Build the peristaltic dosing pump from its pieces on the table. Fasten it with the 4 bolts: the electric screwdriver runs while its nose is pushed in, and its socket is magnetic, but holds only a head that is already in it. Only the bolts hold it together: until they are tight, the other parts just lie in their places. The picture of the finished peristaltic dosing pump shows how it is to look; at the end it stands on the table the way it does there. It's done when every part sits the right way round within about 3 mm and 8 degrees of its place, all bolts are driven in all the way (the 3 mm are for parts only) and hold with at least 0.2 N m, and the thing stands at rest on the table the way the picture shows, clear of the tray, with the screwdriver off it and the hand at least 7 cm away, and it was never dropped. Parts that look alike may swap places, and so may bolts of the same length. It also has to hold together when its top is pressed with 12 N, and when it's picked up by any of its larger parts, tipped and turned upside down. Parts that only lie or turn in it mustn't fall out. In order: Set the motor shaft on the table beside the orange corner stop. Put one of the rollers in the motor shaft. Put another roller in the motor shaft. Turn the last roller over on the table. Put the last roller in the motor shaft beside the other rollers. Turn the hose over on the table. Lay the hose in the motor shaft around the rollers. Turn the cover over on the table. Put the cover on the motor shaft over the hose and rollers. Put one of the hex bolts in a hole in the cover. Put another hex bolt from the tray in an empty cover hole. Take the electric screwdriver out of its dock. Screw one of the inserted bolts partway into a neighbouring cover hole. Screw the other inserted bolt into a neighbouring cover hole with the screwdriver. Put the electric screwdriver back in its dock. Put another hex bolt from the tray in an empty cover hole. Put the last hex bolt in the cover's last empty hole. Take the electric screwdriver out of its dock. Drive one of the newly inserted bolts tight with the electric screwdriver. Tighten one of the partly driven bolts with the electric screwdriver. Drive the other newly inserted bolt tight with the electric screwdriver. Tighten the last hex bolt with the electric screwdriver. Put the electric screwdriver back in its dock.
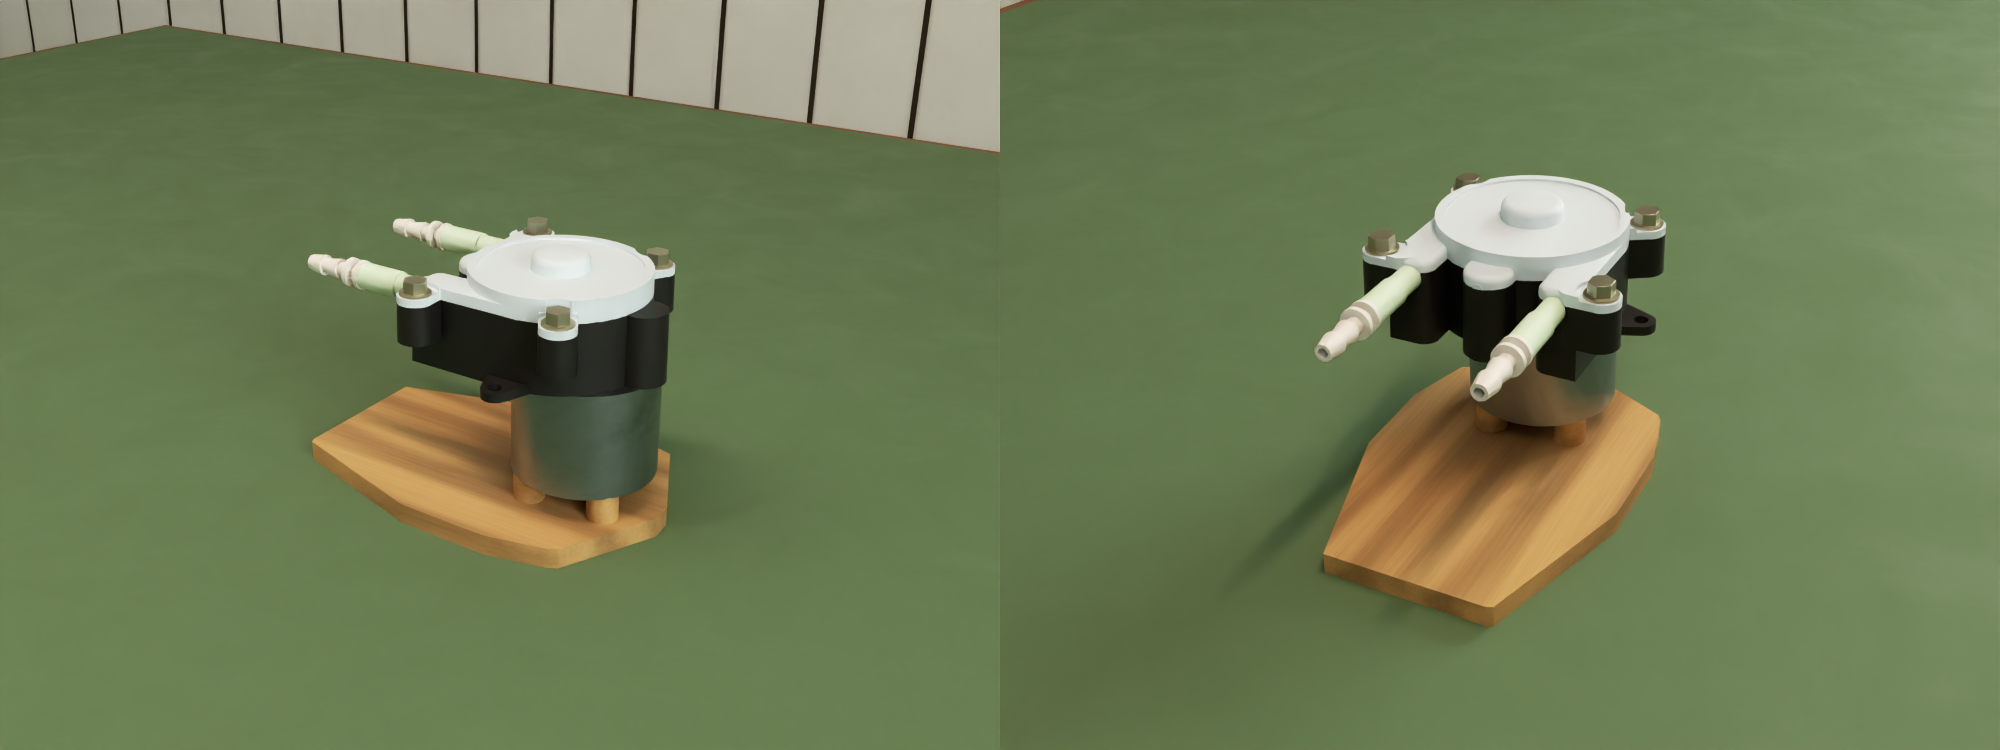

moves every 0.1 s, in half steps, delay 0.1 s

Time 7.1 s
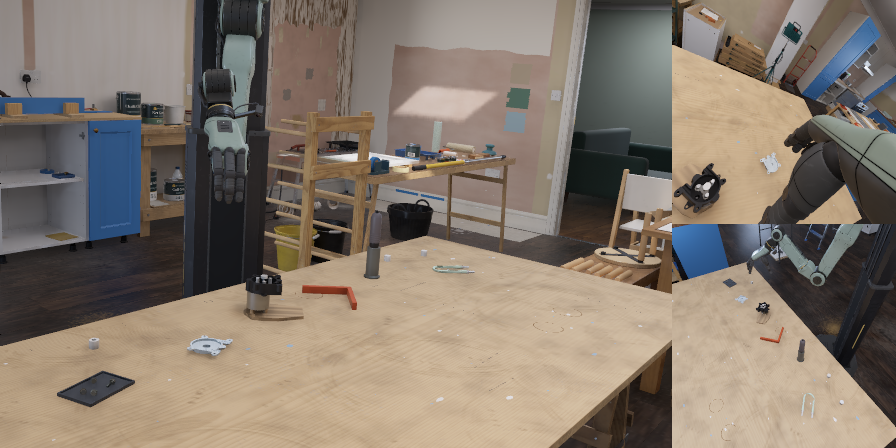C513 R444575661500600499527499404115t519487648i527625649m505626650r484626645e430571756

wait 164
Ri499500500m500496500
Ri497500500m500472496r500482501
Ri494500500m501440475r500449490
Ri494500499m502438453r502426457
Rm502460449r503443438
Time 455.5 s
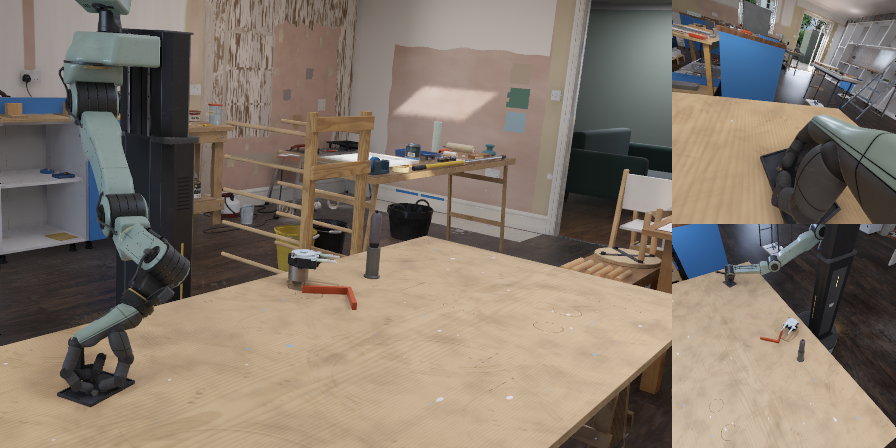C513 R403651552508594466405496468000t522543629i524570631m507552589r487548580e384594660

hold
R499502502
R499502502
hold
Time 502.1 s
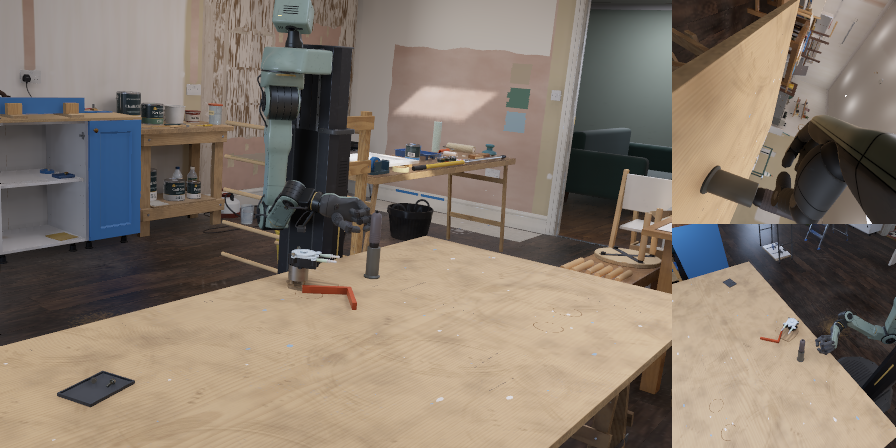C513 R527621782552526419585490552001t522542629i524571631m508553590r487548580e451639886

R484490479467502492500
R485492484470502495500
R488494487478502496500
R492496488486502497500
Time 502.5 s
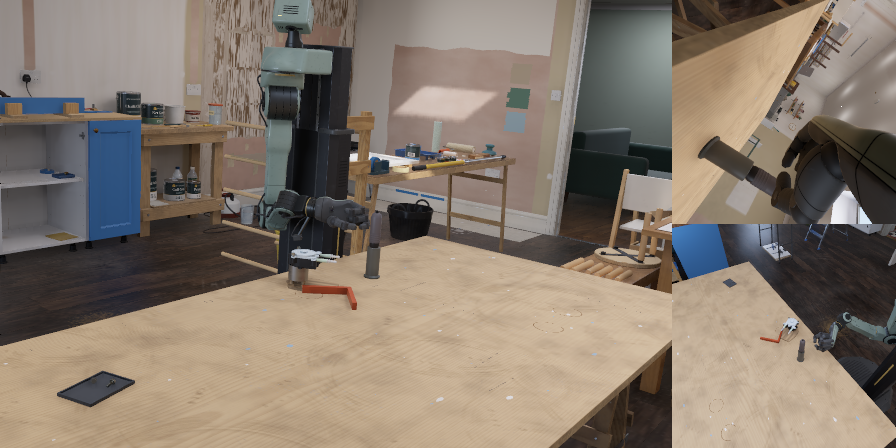C513 R524618778552504415585498552001t522542629i524571631m508553590r487548580e451638890

hold
hold
hold
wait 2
Rt500495506i499506508m500500506r500500502
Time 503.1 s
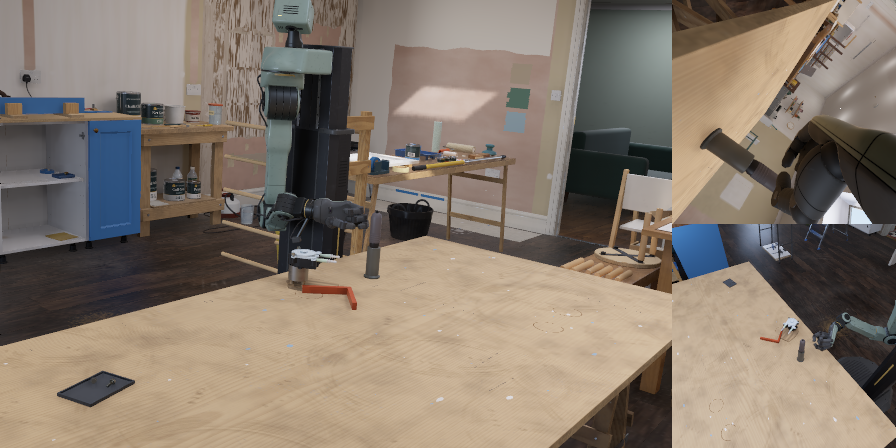C513 R523617777552500414586499552001t522542629i524571631m508553590r487548580e451638890

Rt500482516i497524518m499504525r499499519
Rt500463520i499542518m497531550r498516549
Rt499456513i503545508m497560552r497552562
Rt500465504i506530501m498567533r498569546
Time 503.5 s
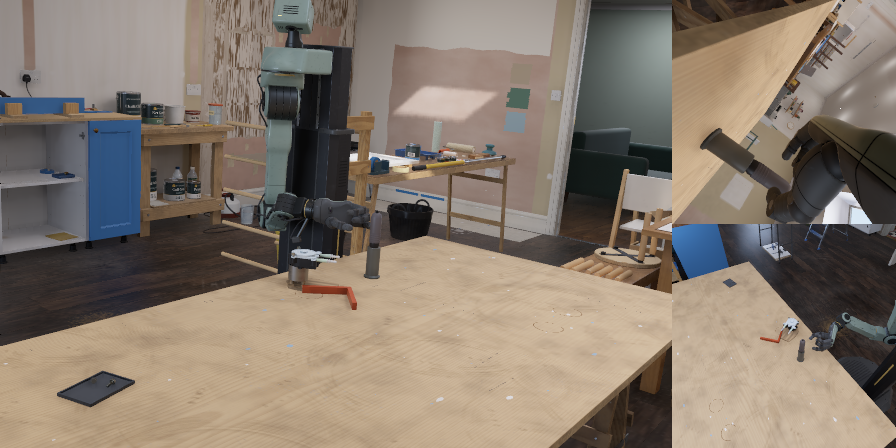C513 R523617777552500414586499552051t522516648i522604651m506566630r485552615e451638890

Rt498480499m500546510r499558518
R500500500498500499500t498491499i502504500m501520500r500533500
Rr500516498
hold
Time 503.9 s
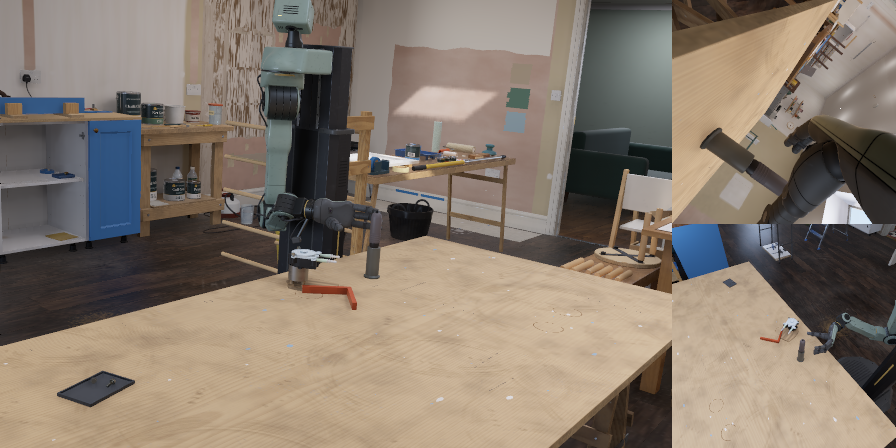C513 R523617777552500414586499552115t520488648i528625649m505625650r484621646e451638890

Rm500501500
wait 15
R501500498
R507502488
R516504474
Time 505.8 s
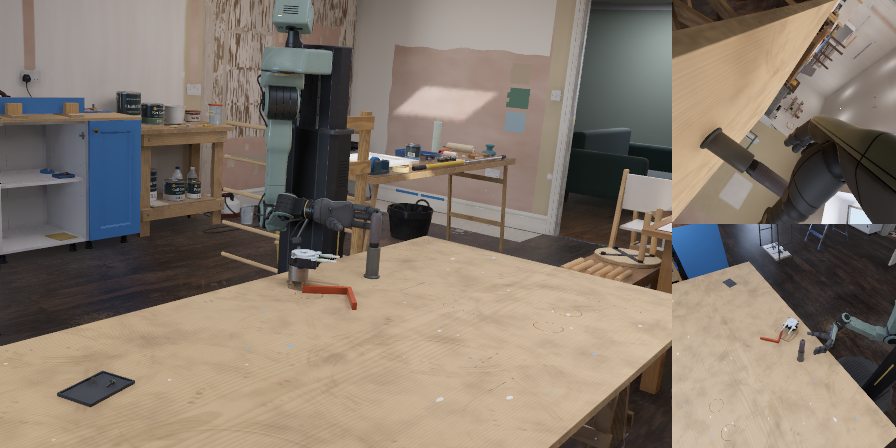C513 R523617777552499414586499552115t520487648i528625649m505626650r484627646e451638890

R523504460
R529504451
R531502452
R530500454
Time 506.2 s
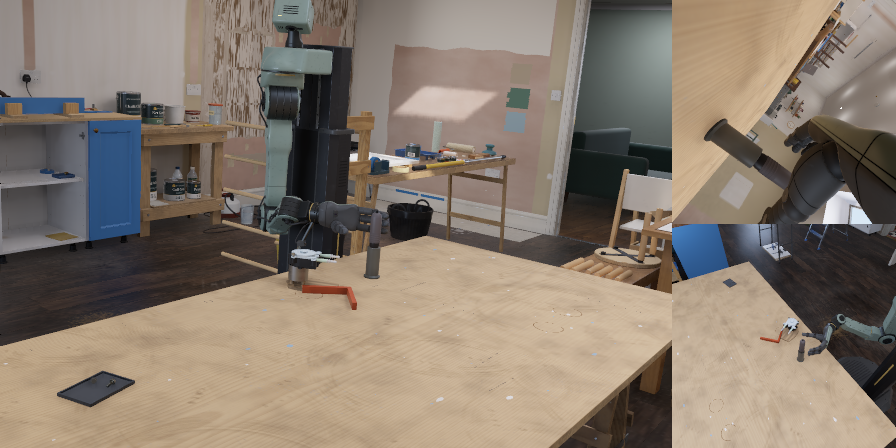C513 R528618769552499414586499552115t520487648i528625649m505626650r484627646e453639881

R528500453
R528502453
R528502453
R526500454
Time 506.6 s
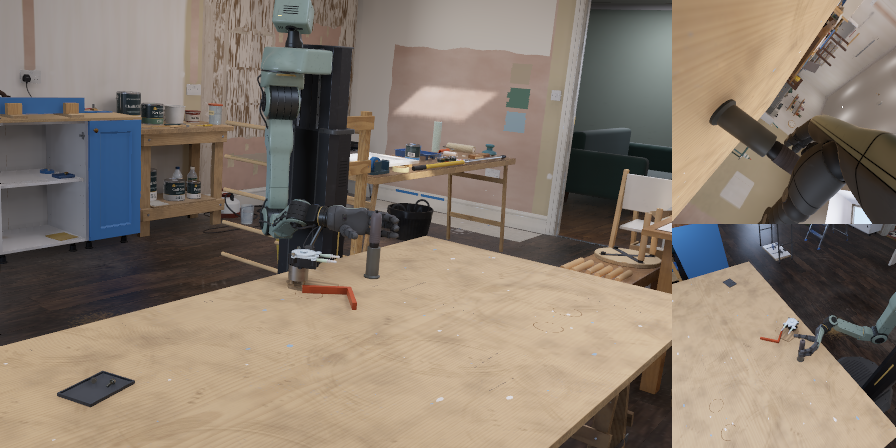C513 R535618758552499414586499552115t520487648i528625649m505626650r484627646e456639869

R520498463
R514498473
R507500486
R501500496
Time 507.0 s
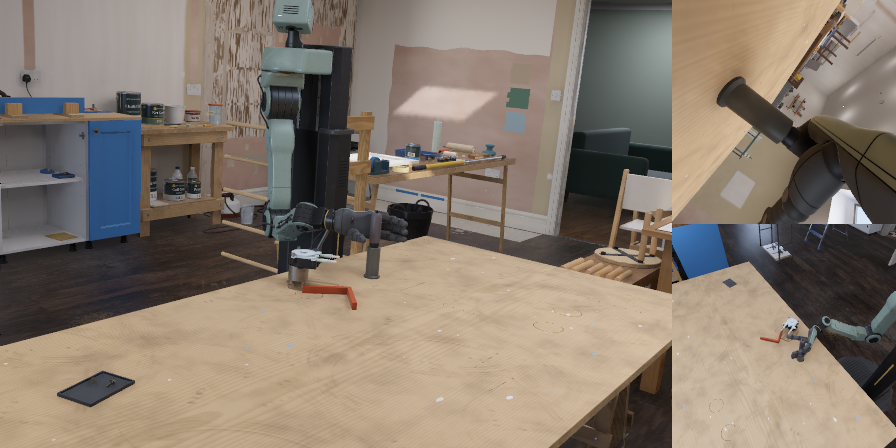C513 R539618749552499414586499552115t520487648i527625649m505626650r484627646e459639860

hold
hold
R500500500i500499500
Rt504510503i500477504m500491500r500498500
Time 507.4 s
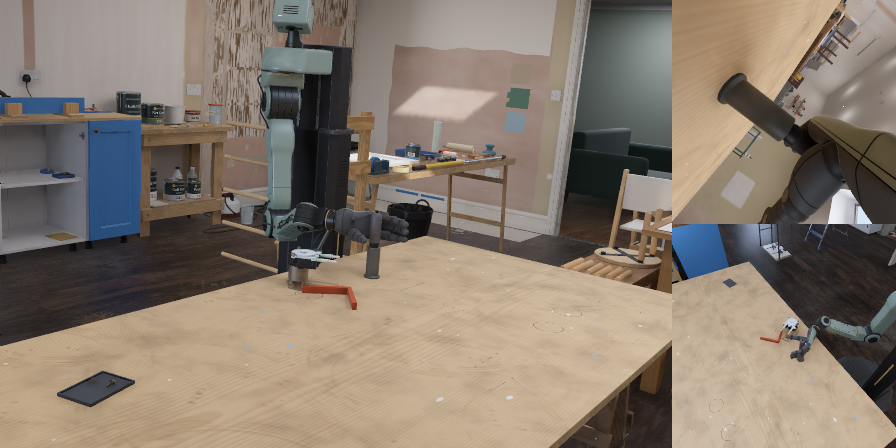C513 R540618749552499414586499552115t520487648i527625649m505626650r484627646e459639860

Rt512532504i500439490m501456491r500471500
Rt518563494i499424456m501426458r502429477
Rt518572480i500450428m501436433r503422440
Rt512555476i500485443m501468443r501452431
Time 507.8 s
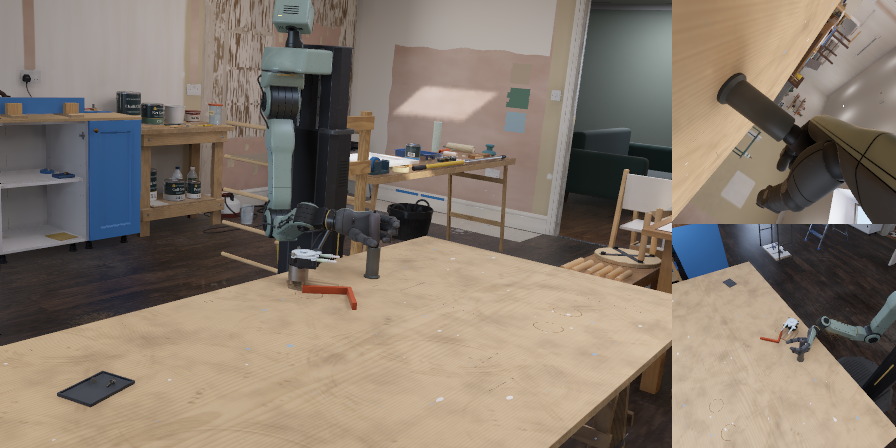C513 R540618749552499414586499552007t535532649i527553624m506564626r486574637e459639860

Rt503530480i500504472m500494468r501487451
Rt502513490i500506489m500500488
Rt501508493i500505490m500501491r501501493
Rt501505494i500505490m500503492r501501494
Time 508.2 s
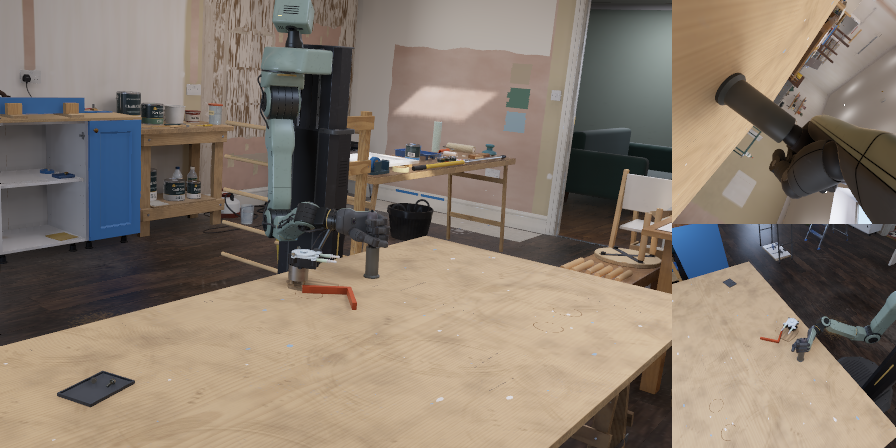C513 R540618749551500414586499551000t543571628i527548584m507546583r486543578e459639860

Rt500504496i500506490m501503492r501501492
Rt500504497i500506490m501504492r500502493
Ri500507489m501505492r500502493
Rr500503493
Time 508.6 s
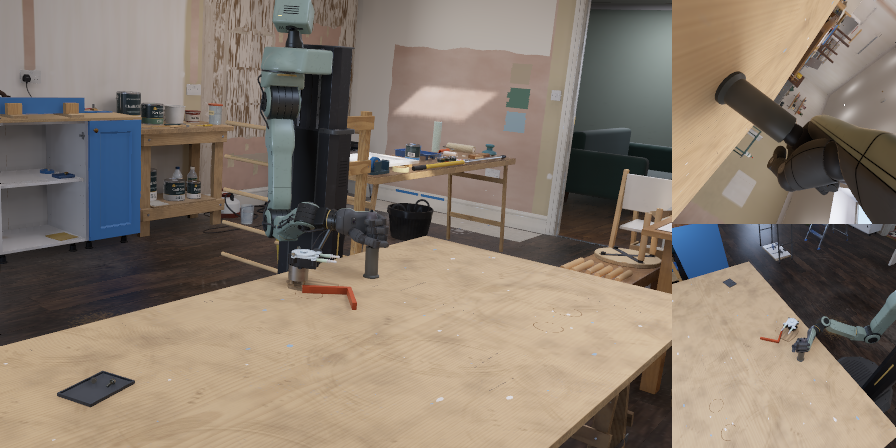C513 R540618749551500414586499551000t544574625i527547581m507545580r487542575e459639859

Ri500508489m500507493
Ri500509489r500504493
Rm500508493r500505493
Rm500509493
Rt499504497r500506493
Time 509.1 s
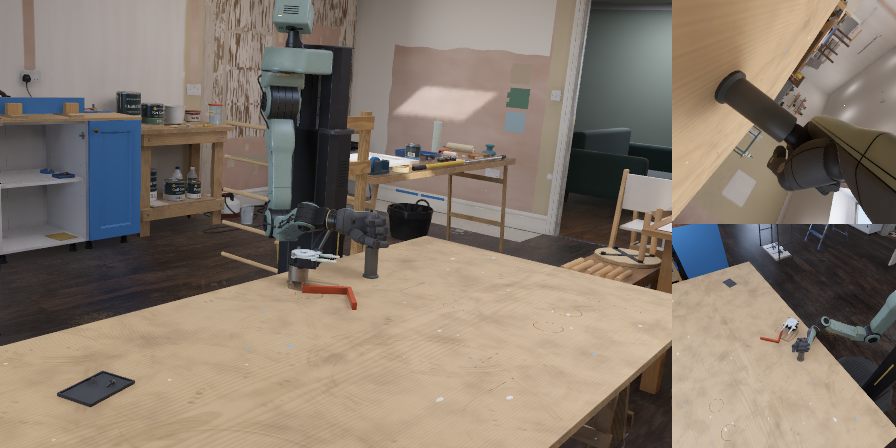C513 R540618748551500414586499551000t544574625i527546580m507545579r487542573e459639859

Rm500510494r499506492
Rr499507492
Rm500511493
Rr500508492
hold
Rm500511494
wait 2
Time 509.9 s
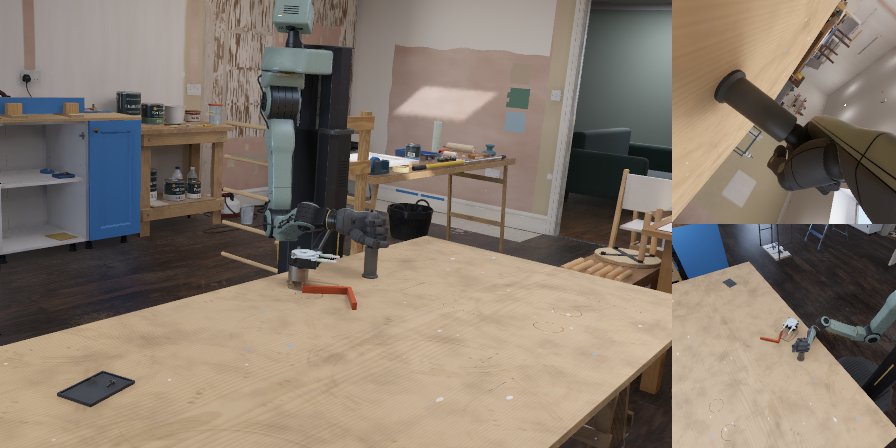C513 R540618748551500414586499551000t544574624i527546580m507545579r487543573e459639859

hold
hold
hold
hold
Rm500511494
Rr499508491
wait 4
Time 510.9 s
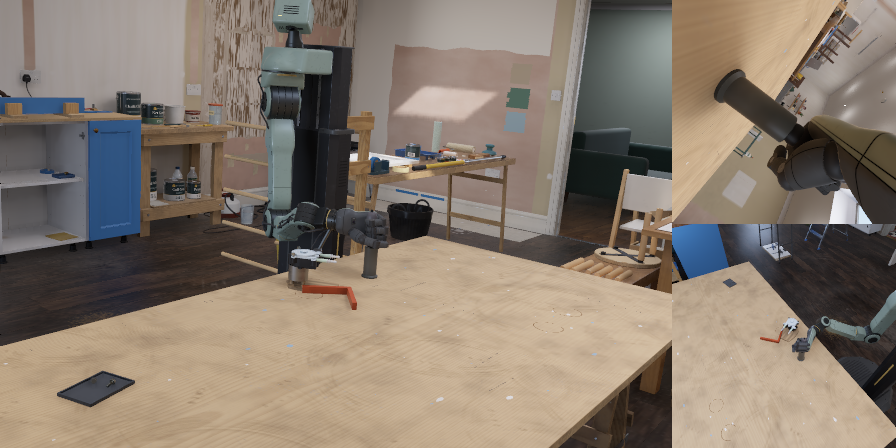C513 R540618748551500414586499551000t544574624i526546580m507546579r487543573e459639859

hold
hold
hold
hold
Rr500507490
Ri501509490
hold
hold
hold
hold
hold
hold
hold
hold
hold
hold
Rm500511495
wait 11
R497488501
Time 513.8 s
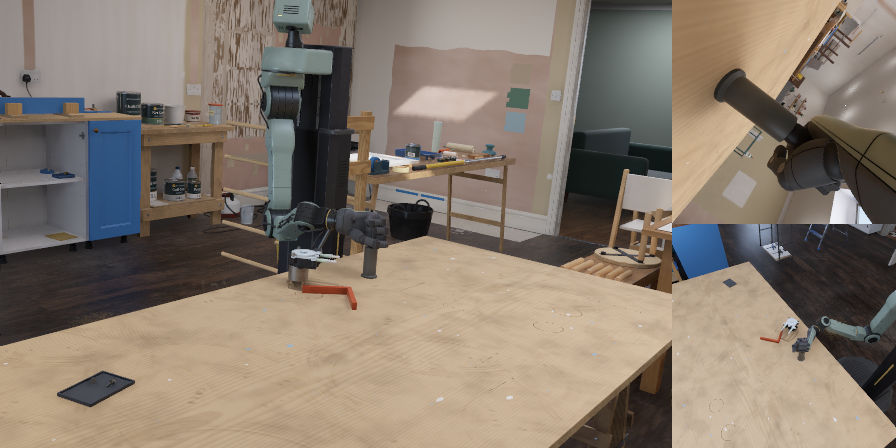C513 R540618749551500414586500551000t544574624i527546579m507546579r487543573e459639859

R497472501m500511494
R499452502
R499442502
R500440500
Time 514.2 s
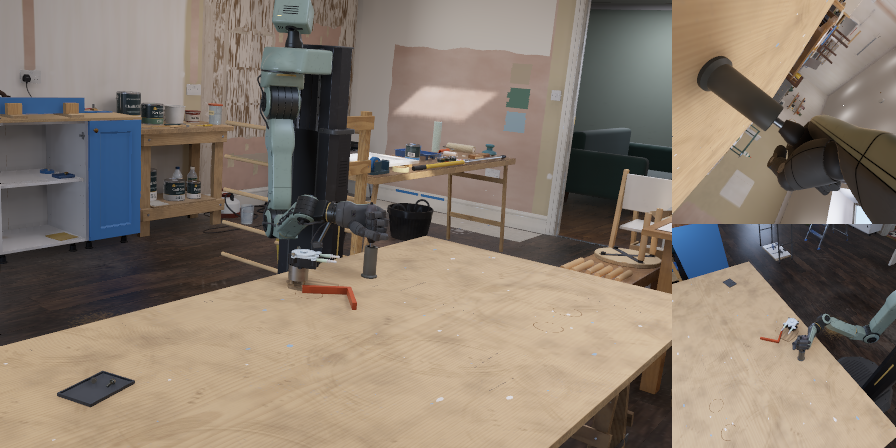C513 R540611749552499414586499552000t544574624i527546579m507546579r487543573e460638858

R501438498
R501438498
R500442500502500501500
R500448500i500509491
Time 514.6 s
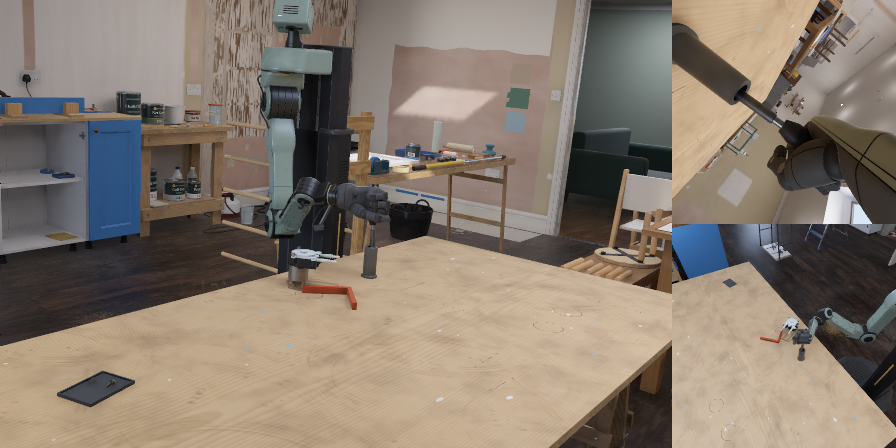C513 R540598749552499414586499552000t544574624i527546579m507546579r487543573e461637852

R500460500
R499474502
Rm501511494
hold
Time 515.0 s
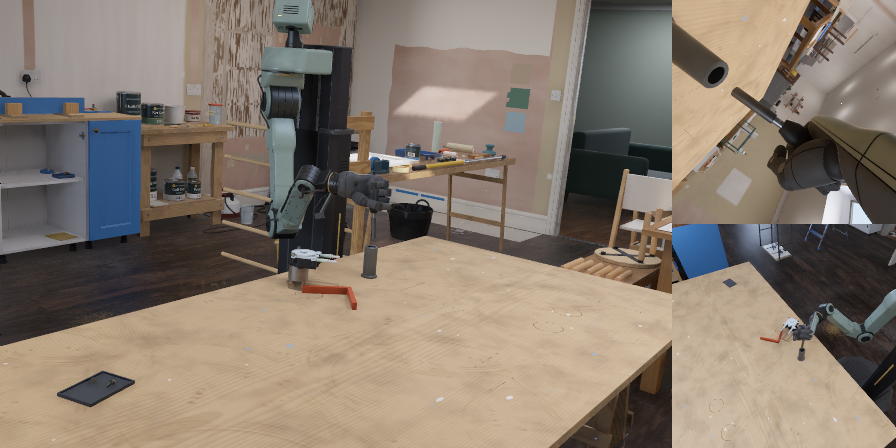C513 R540591749552500414586499552000t544574624i526546579m507546579r487543573e463636848

hold
Rm500511494
hold
Rr500508491
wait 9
Rm499511494
hold
hold
hold
hold
hold
hold
Ri501509491
Rm500511495
hold
hold
Rr499507491
Rm501511494
hold
hold
hold
hold
hold
hold
Rm500511494
hold
hold
hold
hold
Rm499511494
hold
hold
Rr500508491
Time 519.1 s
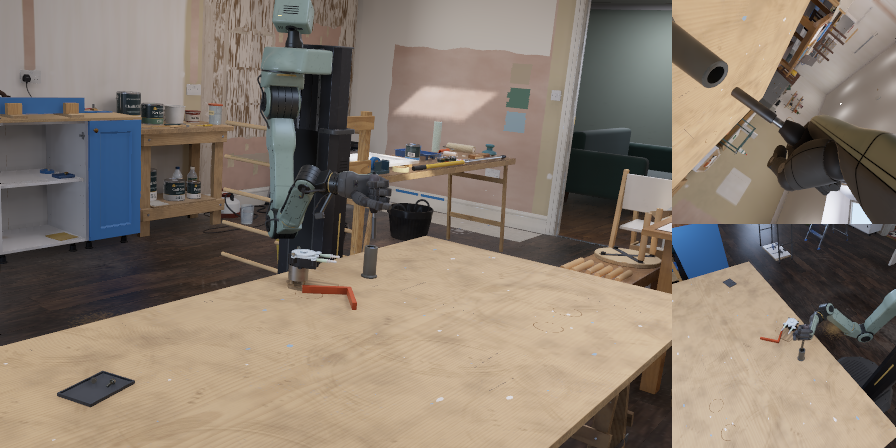C513 R540591749552499414586499552000t544574624i527547579m507546579r487543573e463636848

hold
hold
hold
hold
Rm500511495
hold
hold
Rm501511494
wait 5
Rm500511494
Ri500509491
hold
Rr499508491
hold
Rm499511494
hold
R500490500
R500472500
R489462494503506503500
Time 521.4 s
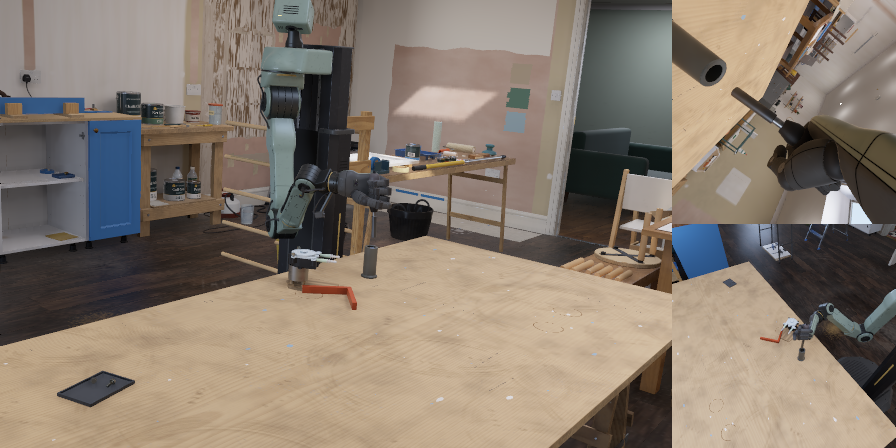C513 R540589749552499414586499552000t544574624i526547579m507546579r487543573e463636848

R471468481504518506500
R454478470504528506500
R445482465504532508500
R441488463504534508500m501511494
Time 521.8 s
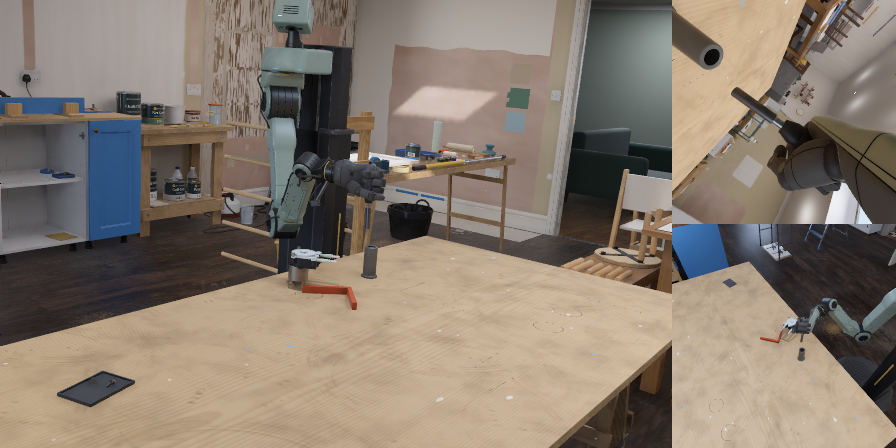C513 R532583744538503408592502538000t544575624i526547579m507546579r487543573e464635844

R439494464504536508500
R439498464504538508500
R441500463504538508500
R441504463504536508500
